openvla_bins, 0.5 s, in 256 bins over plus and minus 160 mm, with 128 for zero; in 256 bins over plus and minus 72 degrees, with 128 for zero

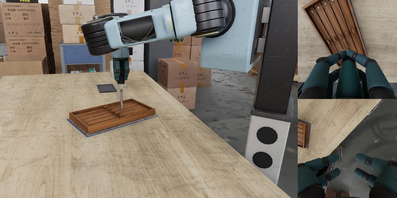R 141 -289 1270, -1 95 32, 50 -27 82, 30, tips 19 -23 109, 19 23 109, -19 23 109, -19 -23 109. L -115 -90 1023, -1 95 32, -26 -31 92, 0, tips 21 5 129, 19 -8 130, -19 -3 128, -19 8 131. Base. Camera 411, 2 -95 -32

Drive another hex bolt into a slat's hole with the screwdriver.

128 128 128 128 128 128 69 128 128 128 128 128 128 128 128 128 128 128 128 127 127 128 127 173 143 0 128 128 128 128 128 128 128 128 128 128 128 128 128 128 128
